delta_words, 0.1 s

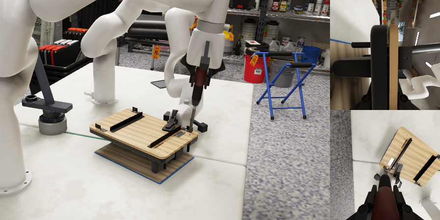R 123 328 984, -8 99 6, -99 -9 11, 33. L 41 528 1015, -39 1 -92, -1 -100 -1, 24. Camera 610, 2 40 91, 100 -5 0

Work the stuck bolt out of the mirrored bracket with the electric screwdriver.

R right 3 away 3 ccw 13 close 32 L left 3 down 6 near 3 tipaway 2 tipright 1 close 24
